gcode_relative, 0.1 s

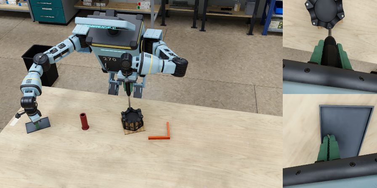R 637 -391 775, 0 0 -100, -62 -78 0, 2. L 422 168 1000, -1 0 -100, 0 -100 0, 28. Base. Camera 1744 590 2098, -75 -19 -64, -23 97 -3

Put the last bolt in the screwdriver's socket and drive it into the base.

T1 G91 G1 X0.0 Y0.0 Z0.0 A0.0 B0.0 C0.0 S0.0
T2 G91 G1 X-0.1 Y0.1 Z1.3 A0.0 B0.0 C0.0 S0.0
